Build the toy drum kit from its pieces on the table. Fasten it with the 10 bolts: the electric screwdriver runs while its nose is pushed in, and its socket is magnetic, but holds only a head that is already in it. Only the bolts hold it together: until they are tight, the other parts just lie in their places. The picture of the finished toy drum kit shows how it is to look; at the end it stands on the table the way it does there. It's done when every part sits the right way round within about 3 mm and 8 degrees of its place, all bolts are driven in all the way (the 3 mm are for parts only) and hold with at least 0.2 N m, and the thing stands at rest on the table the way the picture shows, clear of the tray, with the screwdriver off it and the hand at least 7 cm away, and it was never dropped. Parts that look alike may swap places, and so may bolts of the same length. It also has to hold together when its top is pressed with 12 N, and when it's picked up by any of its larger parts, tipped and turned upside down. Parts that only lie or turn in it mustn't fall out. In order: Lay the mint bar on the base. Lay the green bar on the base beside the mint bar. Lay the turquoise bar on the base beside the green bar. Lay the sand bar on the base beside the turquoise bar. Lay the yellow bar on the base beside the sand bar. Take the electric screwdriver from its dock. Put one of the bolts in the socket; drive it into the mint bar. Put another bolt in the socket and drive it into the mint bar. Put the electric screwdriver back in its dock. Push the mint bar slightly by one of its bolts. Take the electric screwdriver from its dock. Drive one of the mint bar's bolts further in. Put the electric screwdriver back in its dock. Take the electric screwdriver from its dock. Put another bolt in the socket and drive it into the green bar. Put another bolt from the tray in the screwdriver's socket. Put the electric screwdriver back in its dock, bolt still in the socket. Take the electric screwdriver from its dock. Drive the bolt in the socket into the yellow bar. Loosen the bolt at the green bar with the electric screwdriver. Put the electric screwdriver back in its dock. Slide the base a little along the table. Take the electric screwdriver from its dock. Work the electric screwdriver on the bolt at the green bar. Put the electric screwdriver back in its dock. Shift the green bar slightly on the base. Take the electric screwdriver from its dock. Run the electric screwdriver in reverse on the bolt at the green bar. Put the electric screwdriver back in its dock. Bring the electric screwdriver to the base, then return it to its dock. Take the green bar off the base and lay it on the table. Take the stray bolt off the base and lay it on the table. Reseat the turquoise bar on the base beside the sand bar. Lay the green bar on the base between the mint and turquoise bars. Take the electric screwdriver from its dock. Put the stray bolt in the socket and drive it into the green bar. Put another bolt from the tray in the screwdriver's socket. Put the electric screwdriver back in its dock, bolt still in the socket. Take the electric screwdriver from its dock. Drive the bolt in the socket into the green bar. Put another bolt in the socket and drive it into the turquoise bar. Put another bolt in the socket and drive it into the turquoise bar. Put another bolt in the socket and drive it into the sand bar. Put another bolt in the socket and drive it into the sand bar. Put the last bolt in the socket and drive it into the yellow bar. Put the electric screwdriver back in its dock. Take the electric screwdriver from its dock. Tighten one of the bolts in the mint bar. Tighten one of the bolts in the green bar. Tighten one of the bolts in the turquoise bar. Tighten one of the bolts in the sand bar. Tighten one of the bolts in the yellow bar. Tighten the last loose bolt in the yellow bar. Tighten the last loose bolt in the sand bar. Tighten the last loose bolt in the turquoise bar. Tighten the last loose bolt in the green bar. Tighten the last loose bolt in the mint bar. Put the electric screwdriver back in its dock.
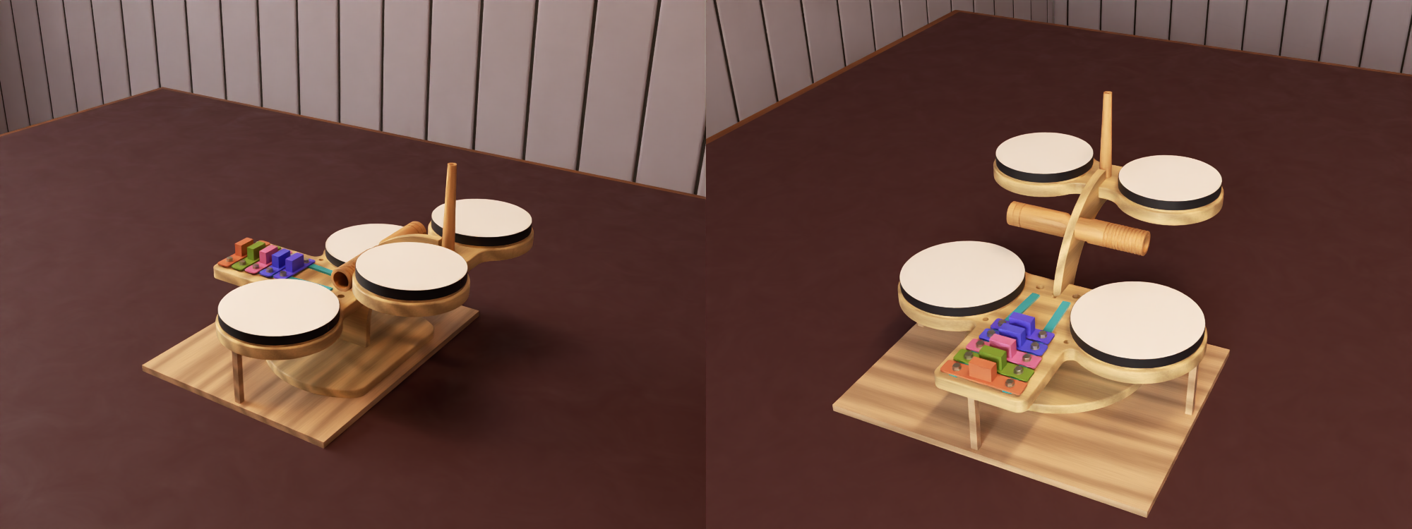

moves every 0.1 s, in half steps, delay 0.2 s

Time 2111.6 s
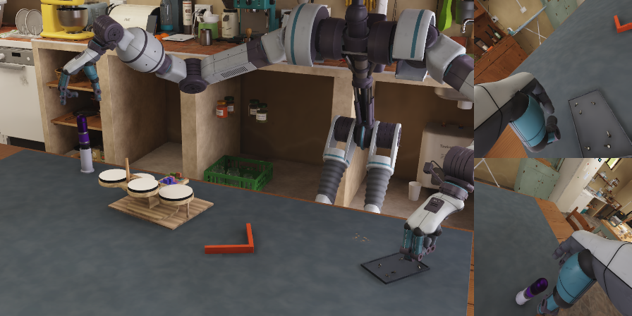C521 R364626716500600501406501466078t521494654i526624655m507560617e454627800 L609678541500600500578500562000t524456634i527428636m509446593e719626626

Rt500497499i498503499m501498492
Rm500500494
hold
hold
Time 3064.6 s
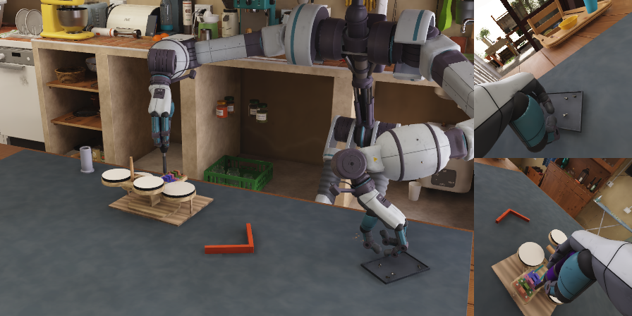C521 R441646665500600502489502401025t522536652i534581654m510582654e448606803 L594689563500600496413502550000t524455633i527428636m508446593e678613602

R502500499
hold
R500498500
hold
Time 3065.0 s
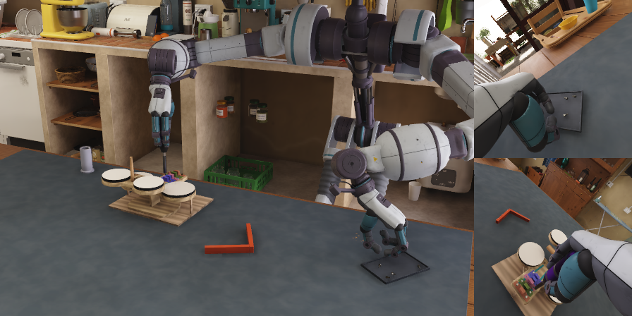C521 R441646665500600502489502401025t522536652i534581654m510582654e448606803 L594689563500600496413502550000t524455633i527428636m508446593e678613603

hold
Ri498490497
hold
hold
R500498500
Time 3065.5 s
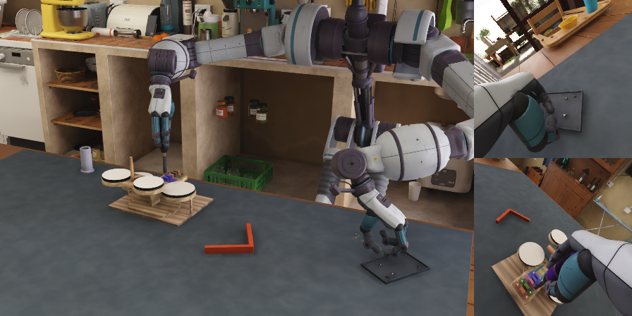C521 R441646665500600502489502401025t522536652i533581654m510582654e448606803 L594689563500600496413502550000t524455633i527428636m508446593e678613602

hold
R500500500
hold
hold
Rt500528490
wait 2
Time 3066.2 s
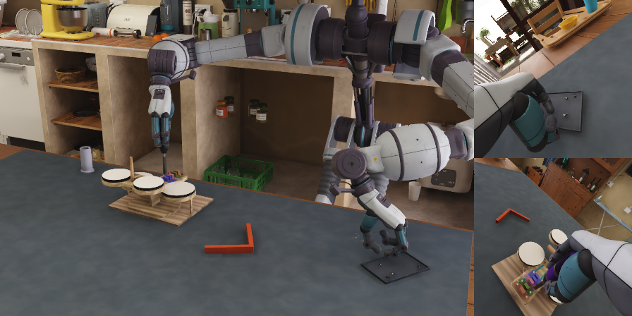C521 R441647665500600502489502401025t522536652i533581654m510582654e448606803 L594689563500600496413502550000t524455633i527428636m508446593e678613602

Rt501528490m499484493
hold
Re499492503
R500496500499498498500
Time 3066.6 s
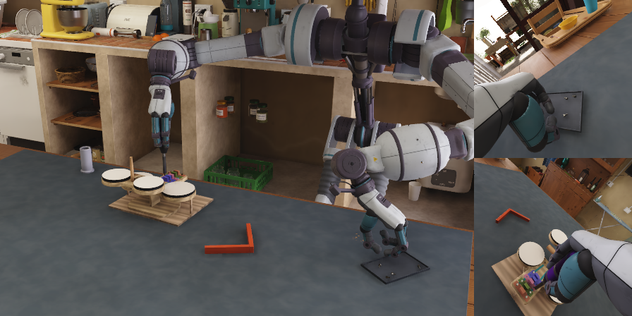C521 R441647665500600502489502401025t521536652i533581654m510582654e448606803 L594689563500600496413502550000t524455633i527428636m508446593e678613602

hold
R501500502
Rt502529490
hold
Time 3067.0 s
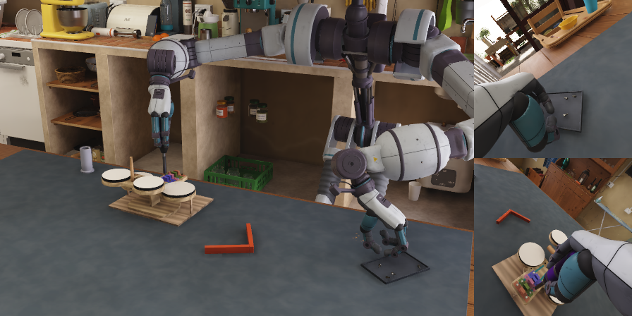C521 R441647665501600501490501401025t521536652i533581654m510582654e448605803 L594689563500600496413502550000t524455633i527428636m508446593e678613603

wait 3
Rt502528490
hold
hold
Rt502529490
hold
R500498500501502502500
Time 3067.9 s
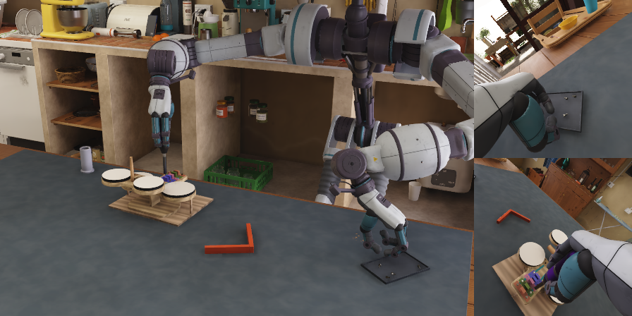C521 R441647665501600501490501401025t522536652i533581654m510582654e448605803 L594689563500600496413502550000t524455633i527428636m508446593e678613603

R500500500
hold
hold
hold
hold
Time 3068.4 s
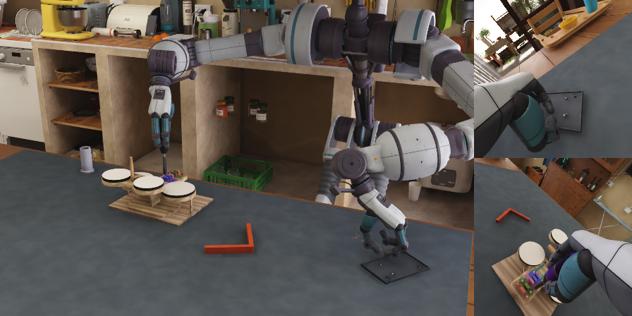C521 R441647665500600502489502401025t522536652i533581654m510582654e448605803 L594689563500600496413502550000t524455633i527428636m508446593e678613603

hold
hold
hold
hold
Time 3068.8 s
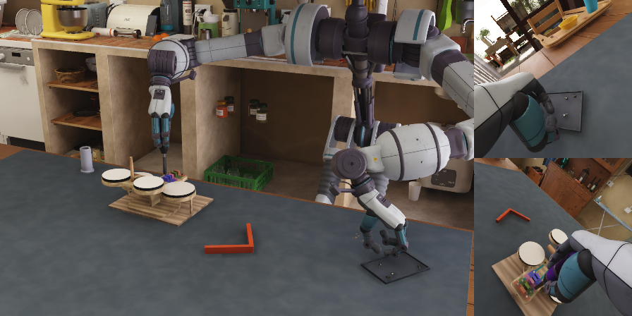C521 R441647665500600502489502401025t522536652i533581654m510582654e448605803 L594689563500600496413502550000t524455633i527428636m508446593e678613603

hold
hold
hold
hold
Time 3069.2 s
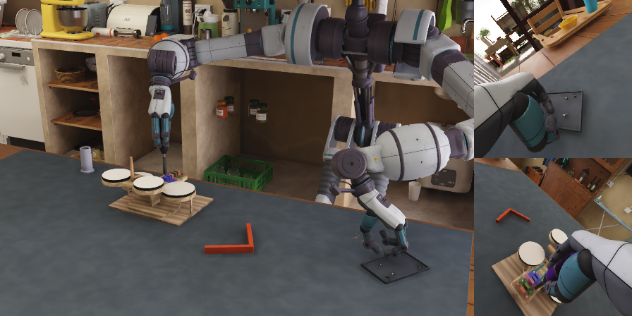C521 R441647665500600502489502401025t522536652i533581654m510582654e448605803 L594689563500600496413502550000t524455633i527428636m508446593e678613603

hold
Rm498484493
R502494499
R502492499
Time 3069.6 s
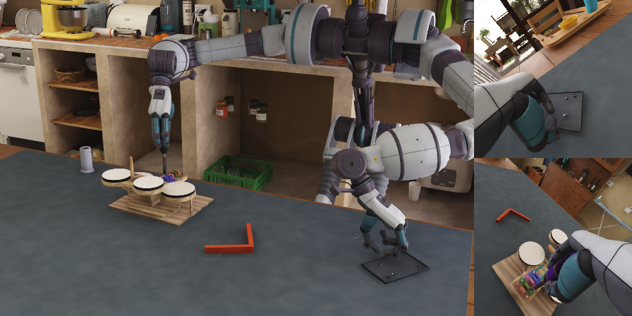C521 R441647665500600502489502401025t522536652i533581654m509582654e448605803 L594689563500600496413502550000t524455633i527428636m508446593e678613603

R505492497m500484493
R508494497i499489497
Rm500483493
R502498499
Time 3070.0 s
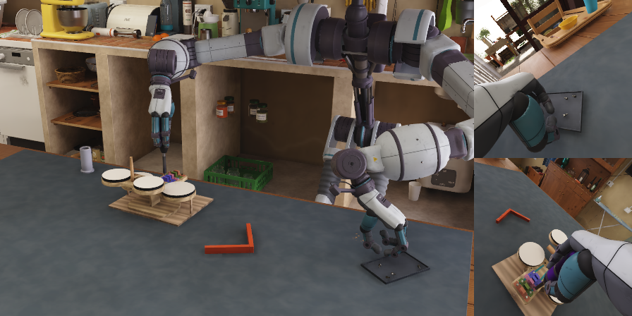C521 R442646665500600502489502401025t522536652i533581654m509582653e448606803 L594689563500600496413502550000t524455633i527428636m508446593e678613603

Rm499484493
hold
hold
hold
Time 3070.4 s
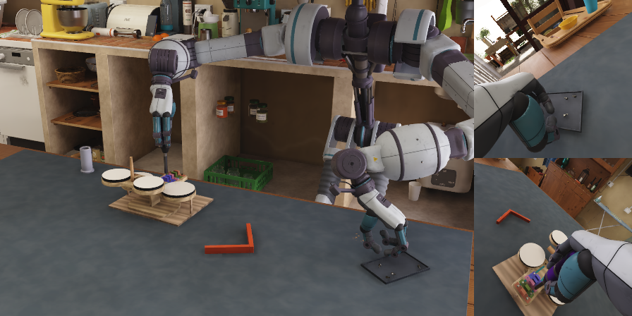C521 R442646665500600502489502401025t522536652i534581654m509582654e448606802 L594689563500600496413502550000t524455633i527428636m508446593e678613603

hold
hold
Ri498490497
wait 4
R502498499
hold
R503498501
hold
hold
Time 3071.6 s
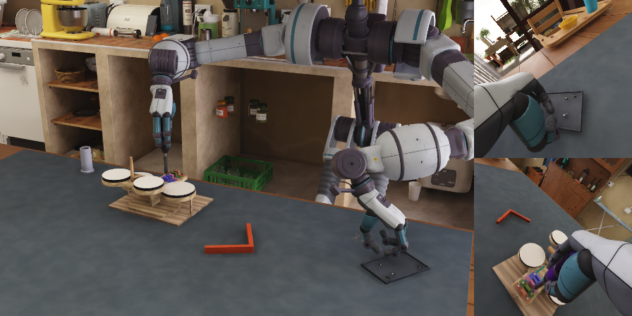C521 R442646664500600502489502401025t522536652i534581654m509582654e448606802 L594689563500600496413502550000t524455633i527428636m508446593e678613603

R500498500
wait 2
R501498502
hold
R499498503
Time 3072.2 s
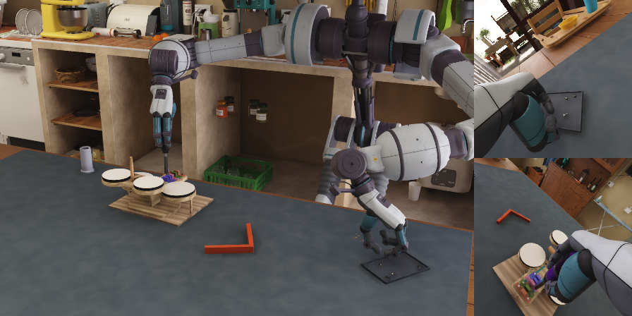C521 R442646665500600502489502401025t522536652i534581654m509582654e448606802 L594689563500600496413502550000t524455633i527428636m508446593e678613603

R497498499
hold
R500498496
hold
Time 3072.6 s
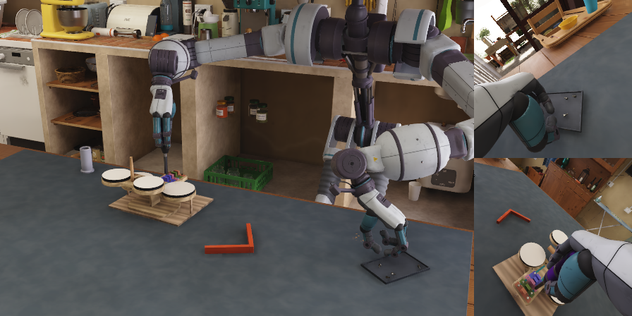C521 R442647665500600502489502401025t522536652i534581654m509582653e448606802 L594689563500600496413502550000t524455633i527428636m508446593e678613603

R503498498
R504498500
hold
R504498502
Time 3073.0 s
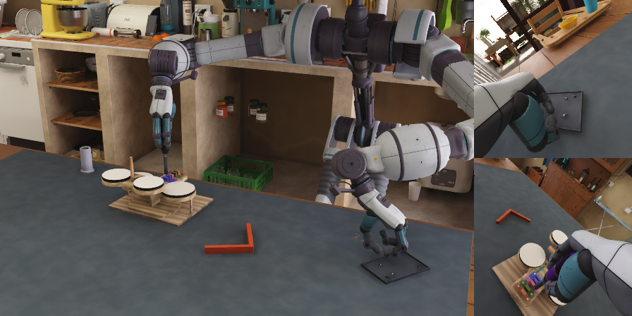C521 R442647664500600502489502401025t522536652i534581654m509582653e448607802 L594689563500600496413502550000t524455633i527428636m508446593e678613603

R502498503
R500498504
R499498506
R498498504
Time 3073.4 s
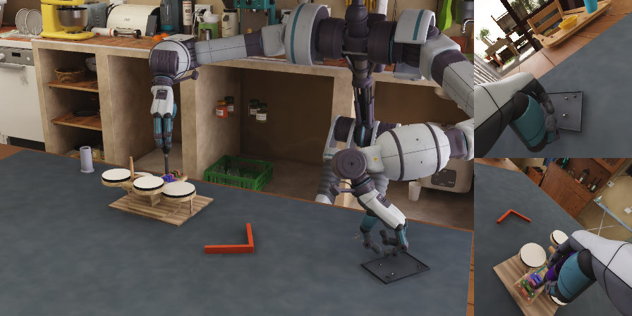C521 R443647665500600502489502401025t522536652i534581654m509582654e448606803 L594689563500600496413502550000t524455633i527428636m508446593e678613603

R497498502
hold
R497498499
hold
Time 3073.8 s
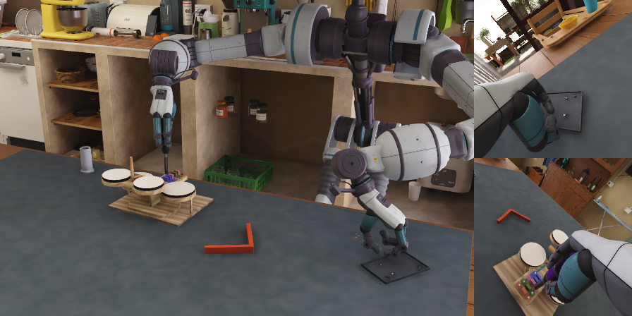C521 R442647665500600502489502401025t522536652i534581654m509582653e448605803 L594689563500600496413502550000t524455633i527428636m508446593e678613603

R502498499
hold
R504500500
hold
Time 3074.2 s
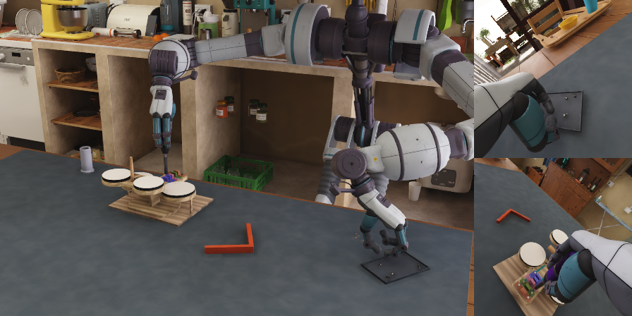C521 R442647665500600502489502401025t522536652i534581654m509582653e448605803 L594689563500600496413502550000t524455633i527428636m508446593e678613603

R504498502
R502498503
R499500503i498489497
hold
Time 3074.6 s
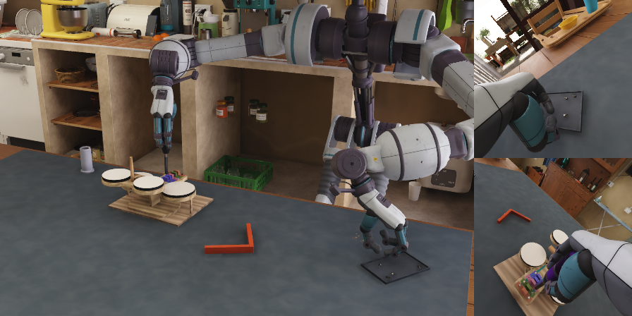C521 R443647665500600502489502401025t522536652i534581654m509582653e448605803 L594689563500600496413502550000t524455633i527428636m508446593e678613603

R497498502
hold
hold
R501498497
